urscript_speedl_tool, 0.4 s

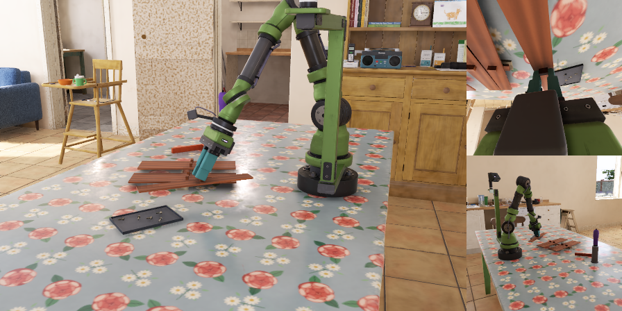R -85 354 1104, -43 88 -18, 38 0 -92, 17. Camera 426, 0 27 96, 100 0 0

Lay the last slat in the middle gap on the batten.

speedl(in_tool([0.024, -0.229, -0.017, 0.21, 0.01, 0.39]), a=5)
rq_move(255)
